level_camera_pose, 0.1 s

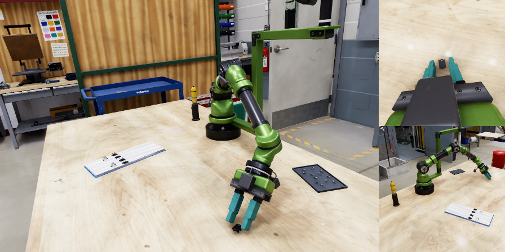R 87 449 531, -47 74 -48, -72 0 69, 34. Camera 473, -3 33 94, 100 8 0
R522612383453574452428500569034

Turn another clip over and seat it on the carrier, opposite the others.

R522614383453574452428500569034
